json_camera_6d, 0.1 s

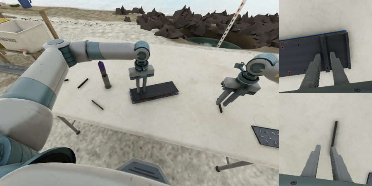R 467 57 607, 0 64 77, 97 19 -16, 26. L 10 -20 672, 0 64 77, -97 19 -16, 24. Base. Head 14 50. Camera 1318, 0 -64 -77
{"right": {"position": [0.467, 0.057, 0.607], "rotation": [0.255, -0.741, 0.621, 0.967, 0.195, -0.165], "gripper": 0.026}, "left": {"position": [0.010, -0.020, 0.672], "rotation": [0.246, 0.746, -0.618, -0.969, 0.190, -0.157], "gripper": 0.024}, "base": [0.000, 0.000, 0.000], "head": [0.245, 0.873]}

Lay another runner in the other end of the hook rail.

{"right": {"position": [0.481, 0.083, 0.619], "rotation": [0.258, -0.739, 0.623, 0.966, 0.196, -0.168], "gripper": 0.026}, "left": {"position": [0.010, -0.037, 0.651], "rotation": [0.246, 0.746, -0.619, -0.969, 0.189, -0.157], "gripper": 0.024}, "base": [0.000, 0.000, 0.000], "head": [0.242, 0.874]}
